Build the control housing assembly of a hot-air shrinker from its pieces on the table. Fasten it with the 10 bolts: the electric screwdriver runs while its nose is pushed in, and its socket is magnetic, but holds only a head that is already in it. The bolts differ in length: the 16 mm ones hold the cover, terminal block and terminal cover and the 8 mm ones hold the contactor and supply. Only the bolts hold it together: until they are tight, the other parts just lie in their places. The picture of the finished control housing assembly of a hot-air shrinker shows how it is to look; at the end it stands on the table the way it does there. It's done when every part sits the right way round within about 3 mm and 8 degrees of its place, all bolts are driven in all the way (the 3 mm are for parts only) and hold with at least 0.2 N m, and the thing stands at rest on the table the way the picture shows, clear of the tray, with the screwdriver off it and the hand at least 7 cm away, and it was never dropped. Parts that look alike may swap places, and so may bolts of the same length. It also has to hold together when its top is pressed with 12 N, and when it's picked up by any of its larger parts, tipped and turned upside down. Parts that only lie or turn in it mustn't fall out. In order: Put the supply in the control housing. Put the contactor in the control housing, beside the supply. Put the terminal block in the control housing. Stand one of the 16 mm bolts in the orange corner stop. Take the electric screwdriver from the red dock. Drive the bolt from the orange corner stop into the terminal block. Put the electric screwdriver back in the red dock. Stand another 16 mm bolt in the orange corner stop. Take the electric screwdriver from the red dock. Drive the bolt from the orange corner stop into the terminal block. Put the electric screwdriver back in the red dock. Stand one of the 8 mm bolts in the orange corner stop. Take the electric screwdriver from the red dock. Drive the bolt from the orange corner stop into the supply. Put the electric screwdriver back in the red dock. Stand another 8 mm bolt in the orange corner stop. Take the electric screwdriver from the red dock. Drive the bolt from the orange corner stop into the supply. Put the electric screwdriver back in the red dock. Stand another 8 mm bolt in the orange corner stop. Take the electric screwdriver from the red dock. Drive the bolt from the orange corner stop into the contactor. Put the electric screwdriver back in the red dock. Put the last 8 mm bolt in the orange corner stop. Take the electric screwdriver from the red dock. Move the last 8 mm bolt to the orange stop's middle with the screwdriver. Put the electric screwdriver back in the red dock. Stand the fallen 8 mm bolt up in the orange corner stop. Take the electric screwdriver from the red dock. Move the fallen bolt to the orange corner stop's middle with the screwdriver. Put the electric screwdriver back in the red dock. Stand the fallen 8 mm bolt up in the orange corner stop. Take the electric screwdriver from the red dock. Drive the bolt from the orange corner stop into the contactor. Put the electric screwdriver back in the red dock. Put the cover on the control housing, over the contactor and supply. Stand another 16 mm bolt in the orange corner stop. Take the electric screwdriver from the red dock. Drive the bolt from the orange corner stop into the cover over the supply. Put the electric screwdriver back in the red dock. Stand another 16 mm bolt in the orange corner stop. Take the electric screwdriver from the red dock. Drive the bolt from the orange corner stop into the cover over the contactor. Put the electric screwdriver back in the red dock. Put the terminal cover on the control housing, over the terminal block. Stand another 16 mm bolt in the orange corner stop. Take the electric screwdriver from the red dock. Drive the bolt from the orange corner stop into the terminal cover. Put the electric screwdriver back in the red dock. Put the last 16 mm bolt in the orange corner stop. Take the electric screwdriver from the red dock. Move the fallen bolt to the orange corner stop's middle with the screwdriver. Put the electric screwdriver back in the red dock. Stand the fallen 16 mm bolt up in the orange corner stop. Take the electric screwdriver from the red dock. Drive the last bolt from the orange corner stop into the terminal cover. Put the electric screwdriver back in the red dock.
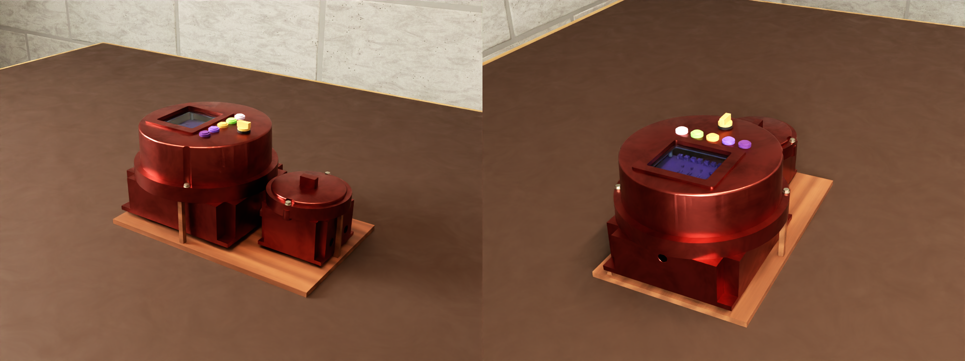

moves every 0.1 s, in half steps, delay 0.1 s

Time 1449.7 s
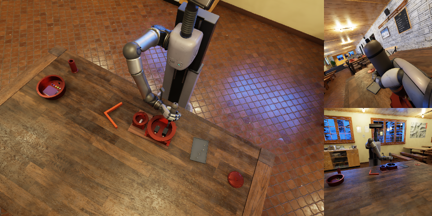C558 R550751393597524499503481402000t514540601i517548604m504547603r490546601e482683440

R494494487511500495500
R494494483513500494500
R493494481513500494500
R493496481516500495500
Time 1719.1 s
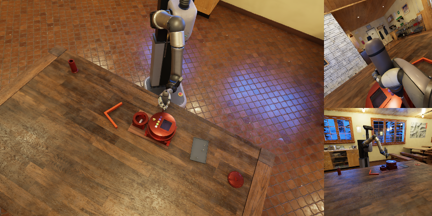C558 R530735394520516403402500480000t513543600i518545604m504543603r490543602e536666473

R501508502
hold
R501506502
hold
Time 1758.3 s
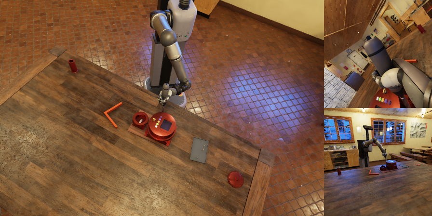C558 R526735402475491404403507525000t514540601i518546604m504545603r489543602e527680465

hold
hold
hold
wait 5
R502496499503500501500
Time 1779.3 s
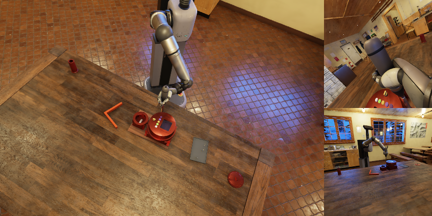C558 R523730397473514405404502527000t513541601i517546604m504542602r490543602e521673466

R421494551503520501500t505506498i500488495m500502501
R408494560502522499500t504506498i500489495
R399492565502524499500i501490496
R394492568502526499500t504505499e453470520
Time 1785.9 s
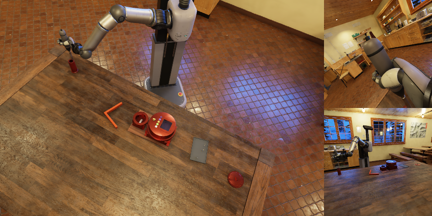C558 R367728495402517497498501600000t514539601i517546604m503545603r490545602e461672497

R488534500
R497540499
R503546498
R504552500
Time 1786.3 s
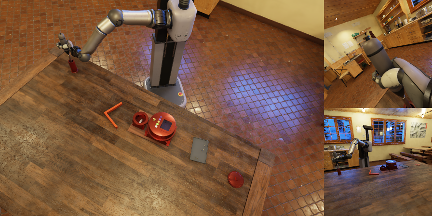C558 R365735495401517497498502600000t514539601i517546604m503545603r490545602e457679498

R506556501
R505554504
R504548502
R503540501
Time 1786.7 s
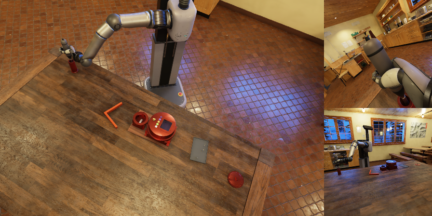C558 R365746495401517497498502600000t514539601i517546604m503545603r490545602e454687499

R503524501
Rt503507498
hold
hold
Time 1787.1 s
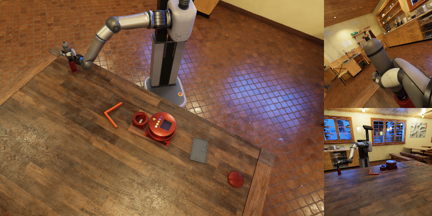C558 R365750495401517497498502600000t513539602i517546604m503545603r490545602e453692500

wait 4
R503498501
R501500502
R499504503500500500500
R499508503
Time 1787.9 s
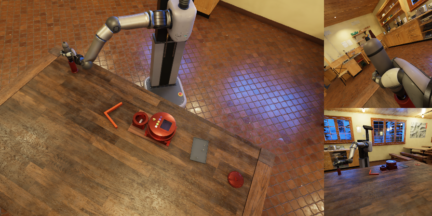C558 R365751495401517497497502600000t513539602i517546604m503545603r490545602e453693500

R502510503t504508497
R504510502
R503508501
R503510501
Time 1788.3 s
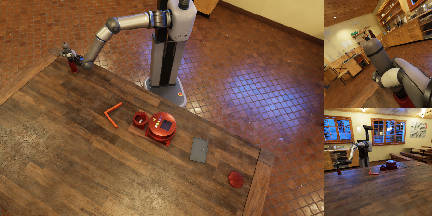C558 R364753495401517497497502600000t513539602i517546604m503545603r490545602e452695501

R501512502
R501512502t504507497r500498499
R501510502
R502494503
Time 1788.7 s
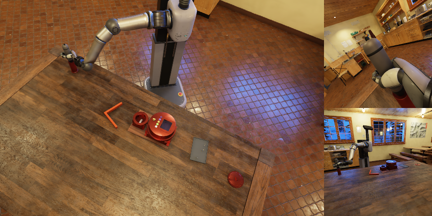C558 R364755495401516497498502600000t514539602i517546604m503545603r490545602e451698503

Rt503507498
hold
Rt503507498
hold
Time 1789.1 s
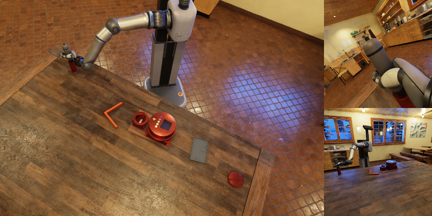C558 R364755495402517497498502600000t514539602i517546604m503545603r490544601e451697502

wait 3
R504498502t503506497i500492497
Rt501503499i500497499
Rt500499500i500501500r500501500
R501498502500500500500t500498501i499502500m500502500r500502500
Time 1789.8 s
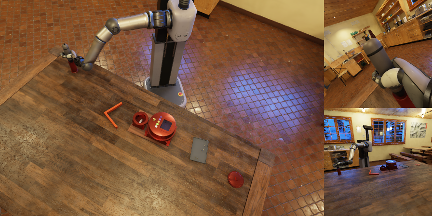C558 R364754495401517497498502600000t514539602i518547604m503545603r490544601e451697502

Rt500497500i500503500m500504500r500504500
Rt500496500i500503500m500505500r500505500
Rt499487501i500510500m500510501r500512500
Rt499484502i500511501m500509502r500511501
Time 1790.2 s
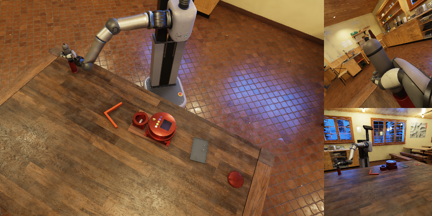C558 R364754495401517497498502600002t514535602i518551604m503549603r490548601e451698503

Rt499486502i500507501
R504496500t500494501i500501501m500503501
Rt500497500i501500500m500503500r500503500
Rt500490500i500509500m500511500r500510500
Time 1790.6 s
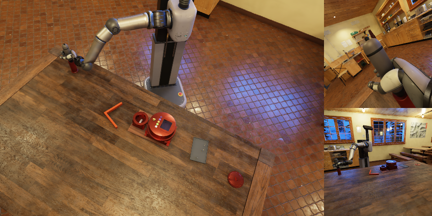C558 R364754495401517497498502600025t513520604i517559605m503557605r490558602e451697503

Rr500510500
Rm500508500
hold
hold
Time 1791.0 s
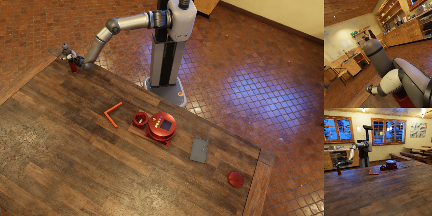C558 R364754495401517497498502600043t512512604i518567605m503567605r490567602e451697502

Rt500498500i500501500m500502500r500502500
Rt500490500i500510500m500510500r500510500
Rt500488500i500512500m500512500r500513500
Ri500510500m500510500
hold
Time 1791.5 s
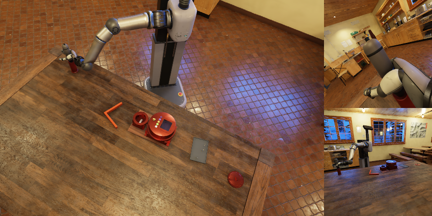C558 R364754495401517497498502600064t512501604i518578606m503578605r490578603e451697502

hold
hold
R513498502
R527498502
R550498502
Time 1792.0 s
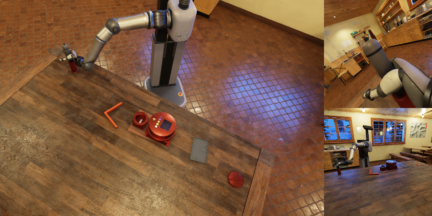C558 R365754495401517497498502600069t512498604i518580606m503580605r490581602e451697502

R572496502
R586496506
R591494507
R577496506
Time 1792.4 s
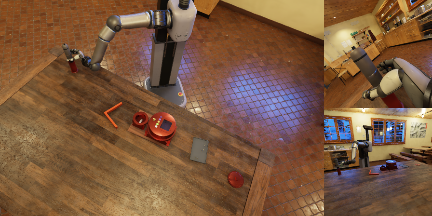C558 R378754495401517497497502600069t512498604i518580606m503580605r490581602e454689498

R559498504
R534500502
hold
hold
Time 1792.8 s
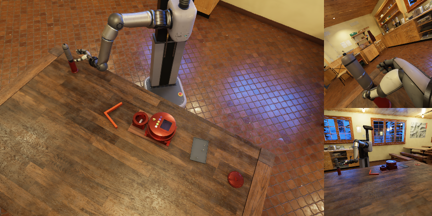C558 R387754496401517497497502600069t512498604i518580606m503580605r490581602e457684495

hold
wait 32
B505501500
B513503500
B523505500
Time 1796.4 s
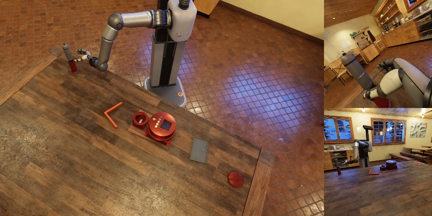C558 R387754495401517497498502600069t512498604i518580606m503580605r490581602e457684495

B532507499
B539508499
B546510499
B552511499
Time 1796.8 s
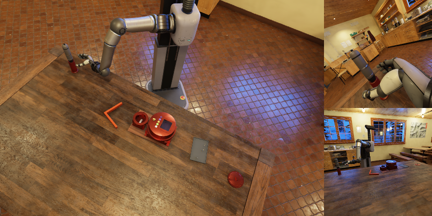C558 R393754483401517497498502600069t512498604i518580606m503580605r490581602e463684483

B558513499
B562514499
B565514499
B567514499
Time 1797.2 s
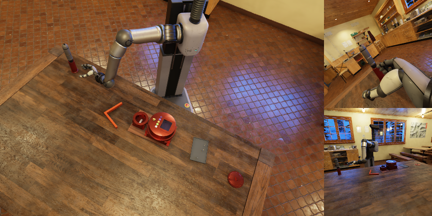C558 R403754461401517498498502600069t512498604i518580606m503580605r490581602e473684460

R502498499 B568515499
B568515499
B566514499
B563513498
